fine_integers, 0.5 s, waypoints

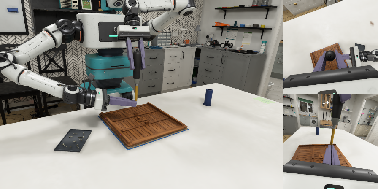R 424 -54 123, 30 93 -21, 95 -30 -1, 2. L 437 -45 289, 47 -10 -87, -21 -98 0, 34. Base. Camera 1107 -431 457, -80 49 -35, 51 86 3
42378,-5399,12327,-16091,-11686,-12979,179,43696,-4518,28878,29730,-3184,7701,3443,0,0,0

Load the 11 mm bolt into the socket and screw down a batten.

42308,-5449,12394,-16698,-11152,-13474,31,43571,-4475,28869,29625,-3192,7760,44,-48,-6,0
